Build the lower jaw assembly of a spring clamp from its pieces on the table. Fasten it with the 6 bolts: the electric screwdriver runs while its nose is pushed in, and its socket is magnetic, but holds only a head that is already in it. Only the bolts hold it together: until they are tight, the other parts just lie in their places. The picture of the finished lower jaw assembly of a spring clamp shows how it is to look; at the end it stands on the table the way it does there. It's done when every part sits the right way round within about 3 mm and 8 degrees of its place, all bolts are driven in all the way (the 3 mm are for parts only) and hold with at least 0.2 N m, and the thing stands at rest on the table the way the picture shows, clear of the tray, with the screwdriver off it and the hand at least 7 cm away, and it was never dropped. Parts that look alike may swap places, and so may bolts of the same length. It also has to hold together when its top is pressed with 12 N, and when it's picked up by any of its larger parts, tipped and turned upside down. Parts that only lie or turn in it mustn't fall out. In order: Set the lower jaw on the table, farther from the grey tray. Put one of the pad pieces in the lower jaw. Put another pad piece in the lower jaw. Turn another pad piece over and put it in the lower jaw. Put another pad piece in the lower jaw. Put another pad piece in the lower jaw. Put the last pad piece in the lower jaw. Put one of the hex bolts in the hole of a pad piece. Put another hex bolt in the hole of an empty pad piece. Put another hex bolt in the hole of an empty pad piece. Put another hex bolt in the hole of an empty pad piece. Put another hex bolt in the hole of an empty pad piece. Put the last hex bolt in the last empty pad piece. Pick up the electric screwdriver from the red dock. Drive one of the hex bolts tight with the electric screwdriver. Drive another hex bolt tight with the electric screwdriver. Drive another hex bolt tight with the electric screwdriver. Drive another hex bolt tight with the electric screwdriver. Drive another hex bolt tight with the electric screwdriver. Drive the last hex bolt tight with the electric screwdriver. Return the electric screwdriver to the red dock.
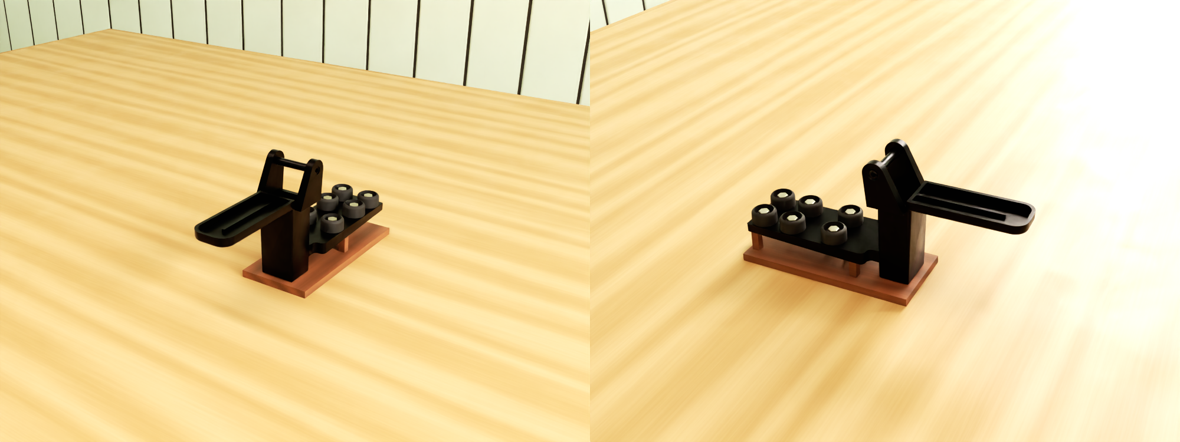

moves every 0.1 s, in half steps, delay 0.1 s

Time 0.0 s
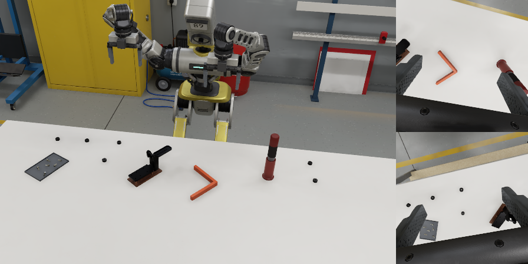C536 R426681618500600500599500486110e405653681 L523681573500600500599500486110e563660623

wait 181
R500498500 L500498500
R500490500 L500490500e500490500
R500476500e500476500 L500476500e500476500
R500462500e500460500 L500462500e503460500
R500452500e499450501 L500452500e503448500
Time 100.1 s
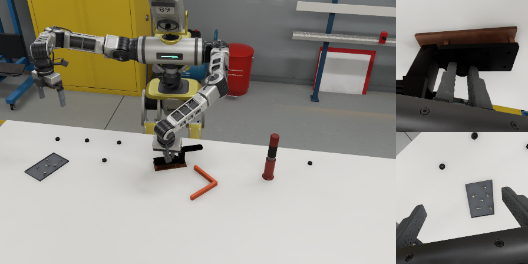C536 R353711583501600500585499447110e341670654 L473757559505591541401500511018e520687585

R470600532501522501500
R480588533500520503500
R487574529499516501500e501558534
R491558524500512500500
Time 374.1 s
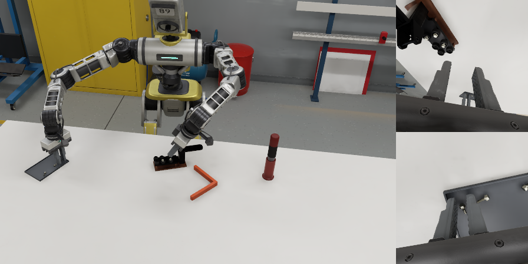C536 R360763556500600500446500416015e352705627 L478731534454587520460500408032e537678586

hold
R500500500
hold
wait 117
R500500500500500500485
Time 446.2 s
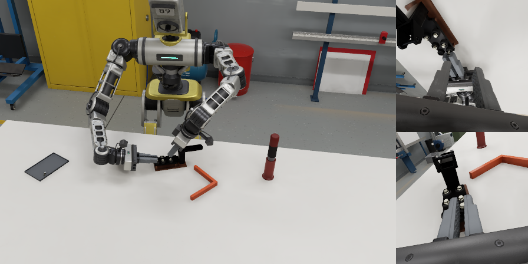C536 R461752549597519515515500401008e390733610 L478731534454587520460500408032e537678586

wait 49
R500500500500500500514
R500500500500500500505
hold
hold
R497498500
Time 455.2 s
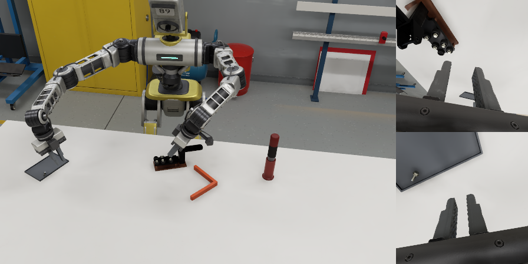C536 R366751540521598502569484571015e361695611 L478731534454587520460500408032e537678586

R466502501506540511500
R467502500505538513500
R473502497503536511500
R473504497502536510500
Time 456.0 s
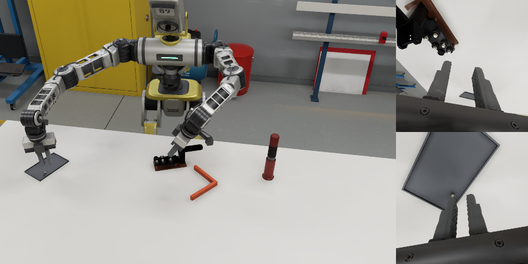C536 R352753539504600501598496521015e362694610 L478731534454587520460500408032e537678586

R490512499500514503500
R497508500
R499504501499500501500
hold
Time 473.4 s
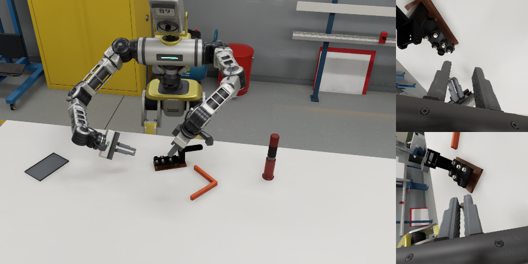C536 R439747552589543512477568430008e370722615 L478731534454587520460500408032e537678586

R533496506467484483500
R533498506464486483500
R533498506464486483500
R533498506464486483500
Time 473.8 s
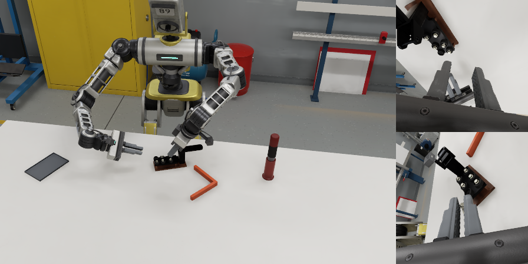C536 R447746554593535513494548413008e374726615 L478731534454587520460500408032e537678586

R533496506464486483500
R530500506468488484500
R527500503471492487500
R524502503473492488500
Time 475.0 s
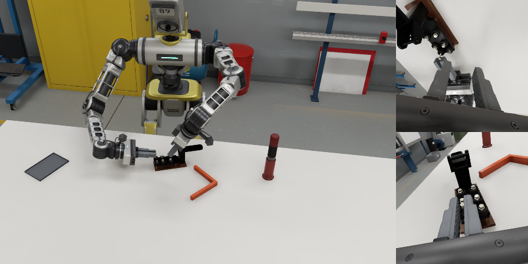C536 R459751555597520515515500401008e384735616 L478731534454587520460500408032e537678586

hold
hold
hold
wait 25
R500502500496500499500
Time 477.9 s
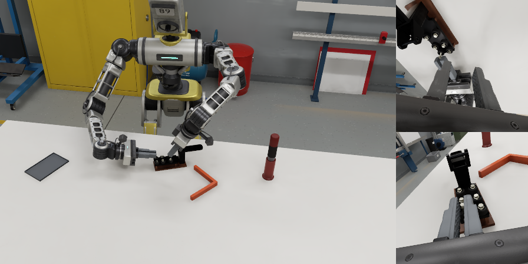C536 R459751555597520515515500401008e385735616 L478731534454587520460500408032e537678586

R501504501494500500500
R501504501
R499504501
R497504503
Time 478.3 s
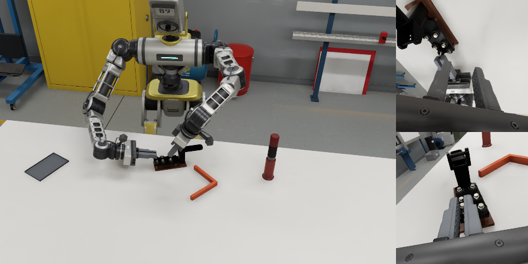C536 R460752555597520515515498401008e385736616 L478731534454587520460500408032e537678586

hold
R499500499
R498498496
R501498496
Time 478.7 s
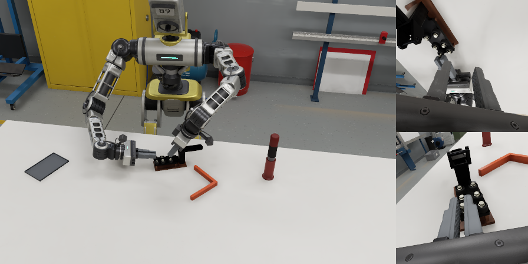C536 R459752555597520514515498401008e384736616 L478731534454587520460500408032e537678586

R506500497
R506500500
R503500503
R502502504
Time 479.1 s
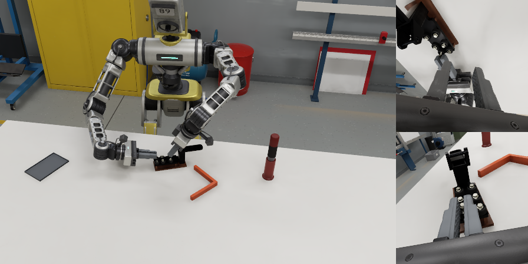C536 R460752555597520515515498401008e385735616 L478731534454587520460500408032e537678586

R500502506
R497502506
hold
R497502500
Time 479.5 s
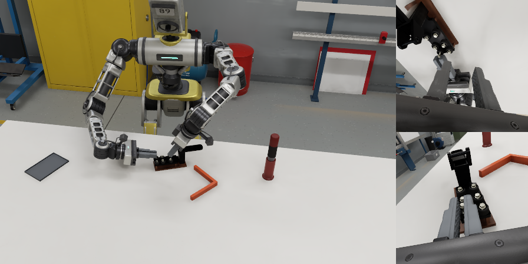C536 R460752556597520514515498401008e385736616 L478731534454587520460500408032e537678586

R496502499
R496502496
R500502494
hold
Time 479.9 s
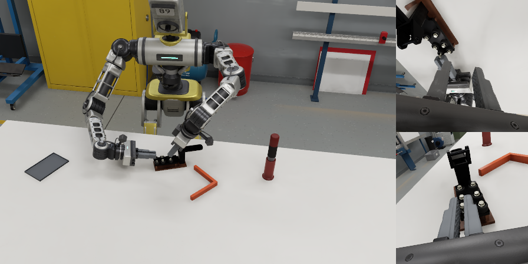C536 R459752555597520514515498401008e384736616 L478731534454587520460500408032e537678586

R503500500
R503502500
hold
R500502500
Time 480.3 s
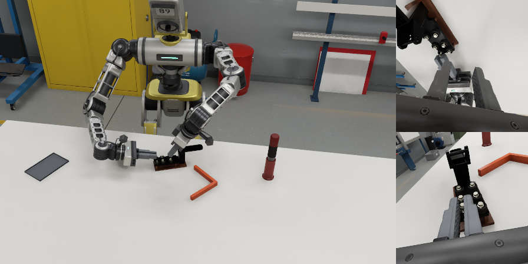C536 R460753555597520515515498401008e385736616 L478731534454587520460500408032e537678586

hold
hold
hold
hold
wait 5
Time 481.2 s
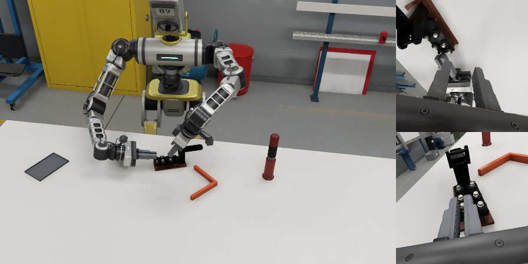C536 R460753555597520515515498401008e385736616 L478731534454587520460500408032e537678586

hold
hold
hold
hold
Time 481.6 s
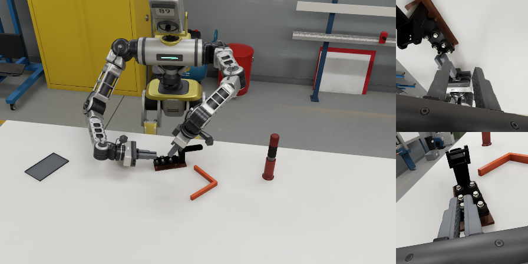C536 R460753555597520515515498401008e385736616 L478731534454587520460500408032e537678586

hold
hold
hold
hold
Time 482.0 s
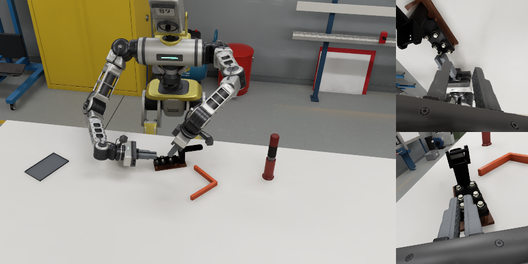C536 R460753555597520515515498401008e385736616 L478731534454587520460500408032e537678586

hold
hold
hold
hold
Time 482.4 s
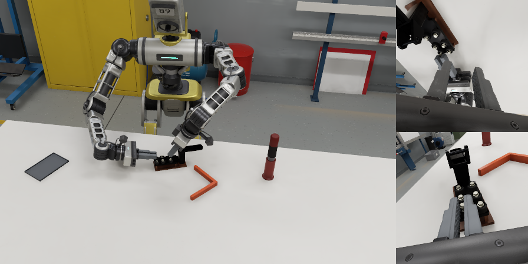C536 R460753555597520515515498401008e385736616 L478731534454587520460500408032e537678586

hold
hold
hold
hold
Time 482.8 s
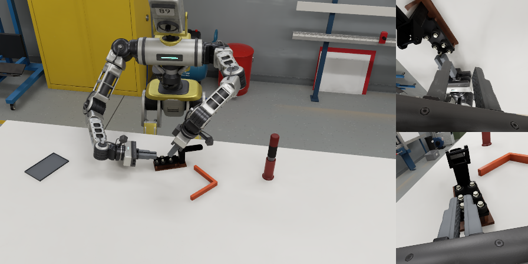C536 R460753555597520515515498401008e385736616 L478731534454587520460500408032e537678586

hold
hold
hold
hold
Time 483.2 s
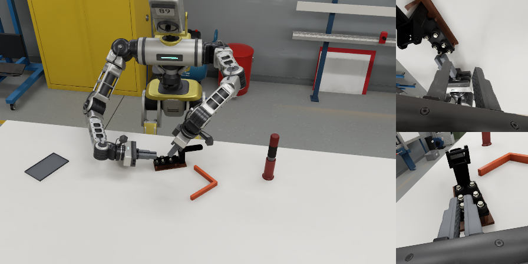C536 R460753555597520515515498401008e385736616 L478731534454587520460500408032e537678586

hold
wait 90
R500500500499500499514
R500500500499500499506
hold
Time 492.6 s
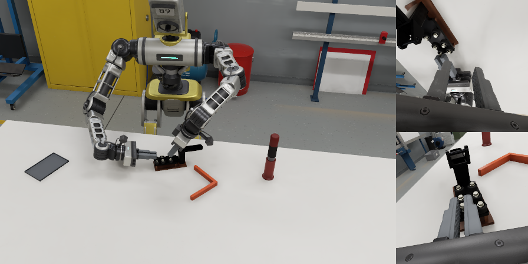C536 R460753555597520514515497401020e385736616 L478731534454587520460500408032e537678586

R497496500 L503496500
R496492499 L507490501
R494486500500500503500 L523486502500500497500
R494480500 L540484502498498493500
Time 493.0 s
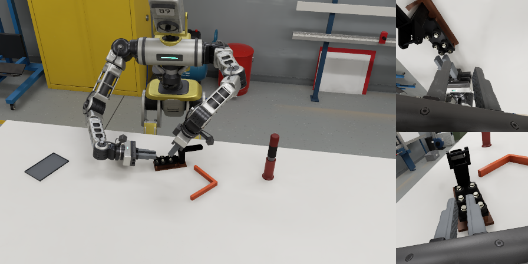C536 R459752555597520514515497401014e385736616 L478730534454587520460500408032e538678587

R494482497499498504500 L561484502498498490500
R496486496499498507500 L582484503497498489526
R500492497499496510500 L592484504495498487500
R503498497499496513540 L592482504497496486500
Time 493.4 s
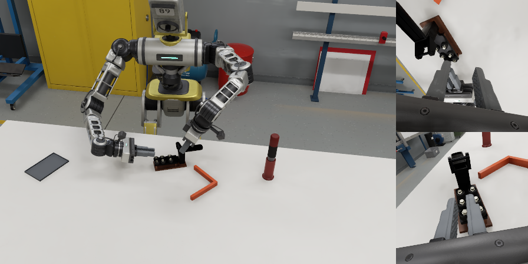C536 R458748555596524515516497401014e383733615 L491726534460590517462501408047e546674589

R504500496499496513540 L592480504497496486500
R505500494499496513540 L595478501495498485500
R507498496498498511531 L595480501495498485500
R507500496498498511500 L592484504497496486500
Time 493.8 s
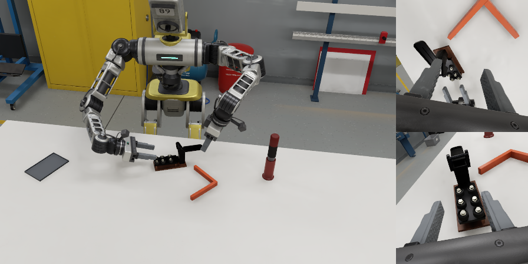C536 R459748554593533518520499402056e383730612 L512722535470594513464501407058e557669594

R504502496499496513500 L592482507495496487500
R504502496499496513500 L594480508494498486500
R506506497499496510500 L595478510495498485500
R508514500499498510500 L598478510497496486500
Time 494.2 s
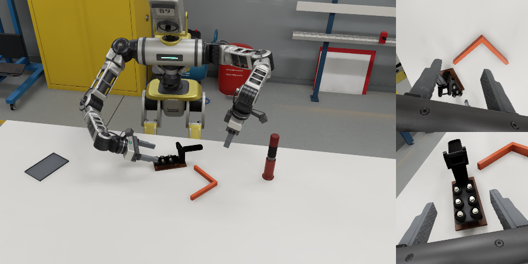C536 R460748553589542520522499402078e384727609 L533717536479597508467501406058e566666600

R513526501499498507500 L596478508497496486500
R516536501499498504500 L594480505494496486500
R516542504 L591482506494496486500
R516542504 L589486507495498487500
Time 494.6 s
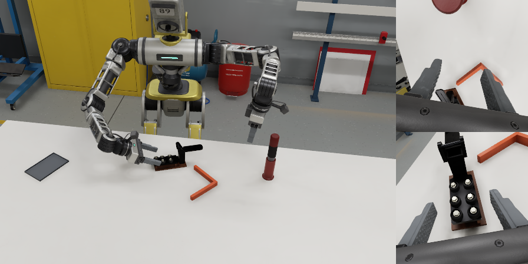C536 R463753553586547521524500403078e387728607 L555713538489599504469501405058e573665606

R513534504 L578496507495498487500
R510524501 L564510505497498489500
R507516501 L542530501498498493500
R503510500 L524552501498498496500e510512507
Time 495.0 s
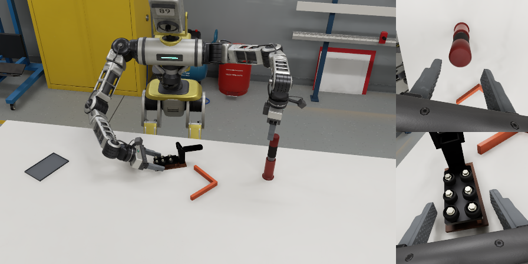C536 R466761553586547521524500403078e390730608 L572712539498600501471500404058e577665610

L510562501
R500500500 L501560501
L499552501
L499540501
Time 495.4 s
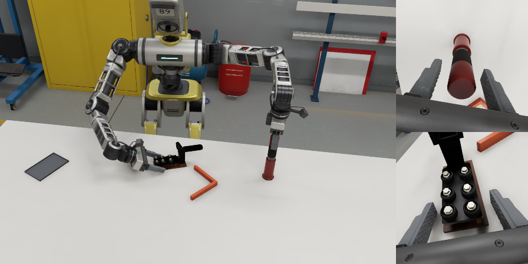C536 R466762554586547521524500403078e390731608 L575724539500600500472500404058e579669611

L499526501
L499514499
L499506499
hold
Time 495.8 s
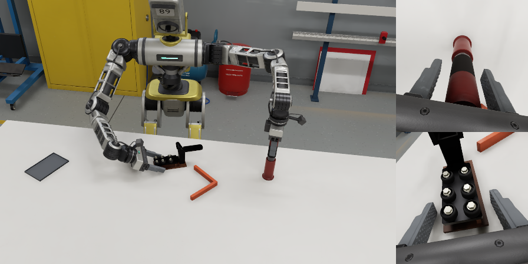C536 R466762554586547521524500403078e390731608 L575731539500600500472500404058e580671611

hold
hold
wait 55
R500500500501500501467 L500500500500500500460
L500500500500500500460
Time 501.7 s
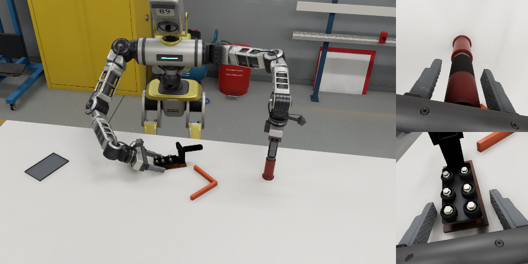C536 R466762554586547521524500403078e390731608 L575731539500600500472500404058e580671611

R500500500500500500500 L500500500500500500461
hold
L500498500
L500492500
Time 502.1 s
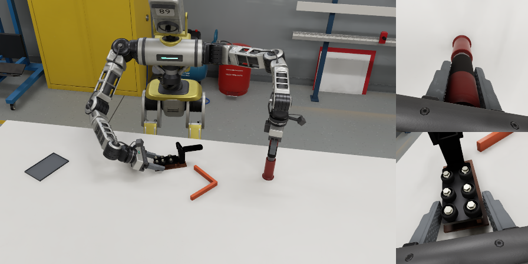C536 R466762554586547521524500403058e390731608 L575731539500600500472500404033e580671611

L499482499
R500502500 L497466500
L497450500
L500438500
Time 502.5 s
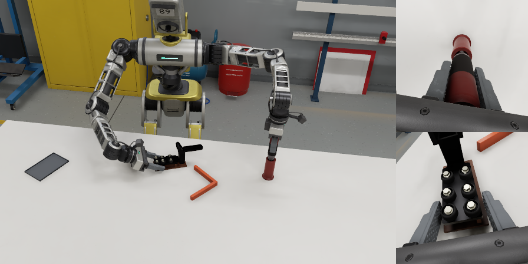C536 R466762554586547521524501403058e390731608 L575727539500600500472500404033e579670611

L500432500
L497430500
L487436499
L475446501
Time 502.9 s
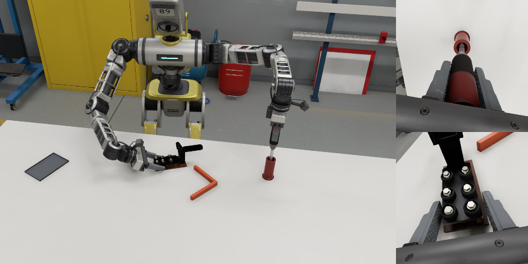C536 R466762554586547521524501403058e390731608 L574713539500600500472500404033e578665611

L458460501
L436476504
L421490505
L411500507e487484493
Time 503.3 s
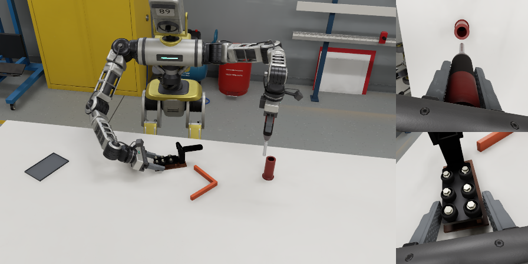C536 R466762554586547521524501403058e390731608 L565704540500600500472500404033e575661610

L405504507
L403504507
L403504507
L404506509
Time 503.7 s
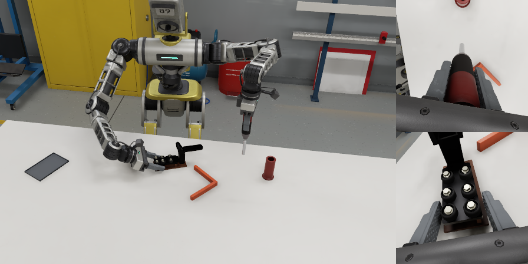C536 R466762554586547521524501403058e391730608 L545705542500600500472500404033e571658608

R500504500 L405508507
L407506506
L407504506
L405504507e451486476
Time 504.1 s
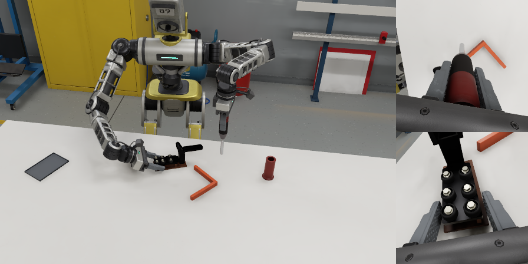C536 R466762554586547521524501403058e391730608 L523707543500600500472500404033e564656603

L405504507
L405502507
L404504509
L403504507
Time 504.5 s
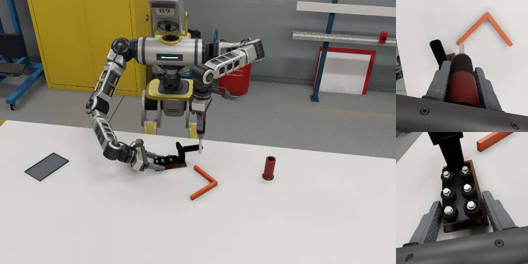C536 R466762554586547521524501403058e391730608 L502708545500600500472500404033e552654597

L404504506
L407504506
L410504506
L412508506
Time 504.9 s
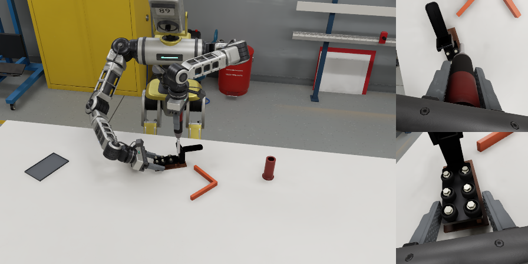C536 R466762554586547521524501403058e391730608 L481709547500600500472500404033e536654593

L422512504
L439518503
L460522501
L480522501
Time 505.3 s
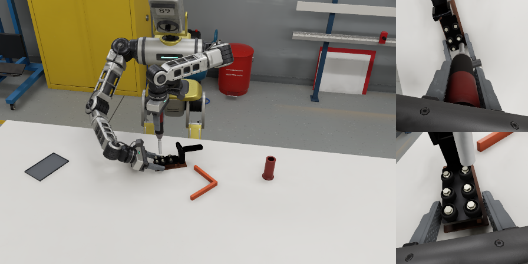C536 R466762554586547521524501403058e391730608 L464712548500600500472500404033e522657591

L492518500
L499514501
L501508501
hold
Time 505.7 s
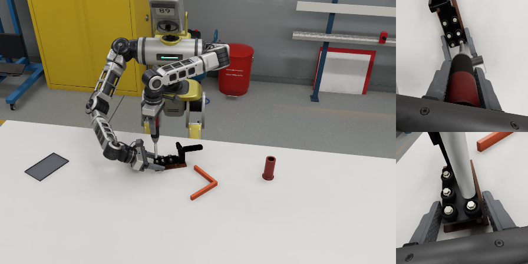C536 R466762554586547521524501403058e391730608 L461717549500600500472500404033e520659590

hold
L500498500
hold
hold
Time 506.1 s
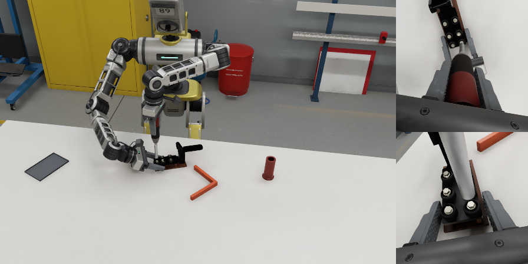C536 R466762554586547521524501403058e391730608 L461717549500600500472500404033e520659590

hold
hold
hold
hold
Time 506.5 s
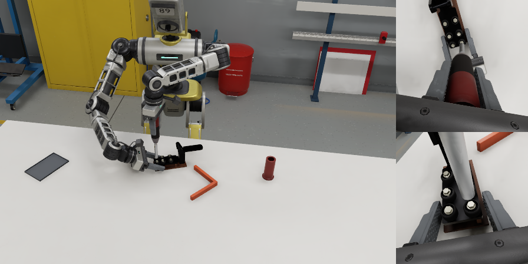C536 R466762554586547521524501403058e391730608 L461717549500600500472500404033e520659590

hold
hold
hold
hold
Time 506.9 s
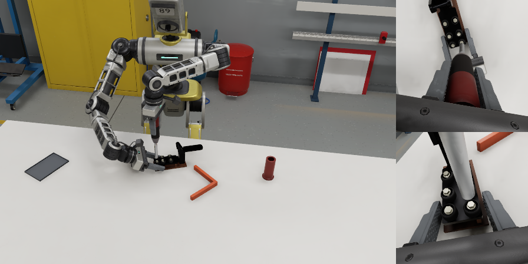C536 R466762554586547521524501403058e391730608 L461717549500600500472500404033e520659590

hold
hold
hold
hold
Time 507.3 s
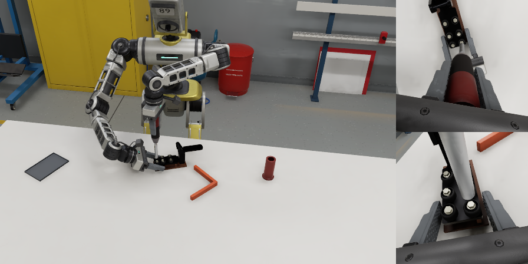C536 R466762554586547521524501403058e391730608 L461717549500600500472500404033e520659590

hold
hold
hold
hold
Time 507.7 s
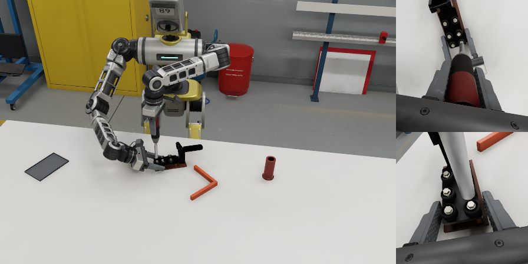C536 R466762554586547521524501403058e391730608 L461717549500600500472500404033e520659590

hold
hold
hold
hold
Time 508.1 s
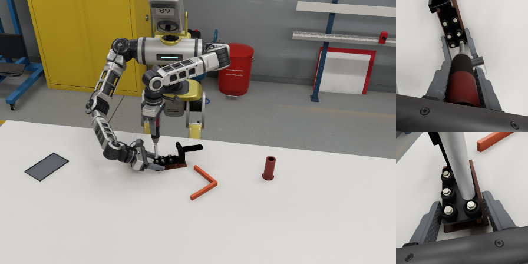C536 R466762554586547521524501403058e391730608 L461717549500600500472500404033e520659590

hold
hold
hold
hold
